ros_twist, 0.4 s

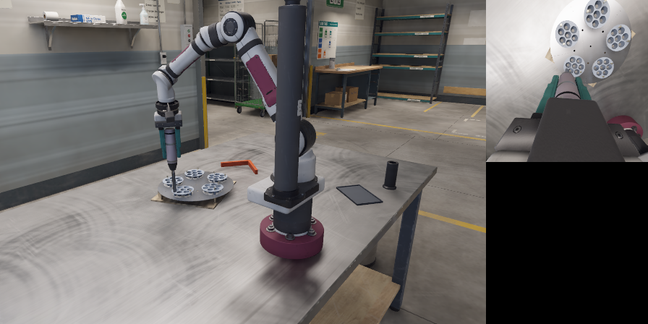R 429 47 174, 10 -9 -99, -64 -77 0, 33. Camera -425 704 510, 61 -72 -33, -77 -64 -1

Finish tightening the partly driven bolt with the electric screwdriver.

twist: {linear: {x: 0.000, y: 0.000, z: 0.000}, angular: {x: 0.00, y: 0.00, z: 0.00}}
gripper: {position: 0.001}
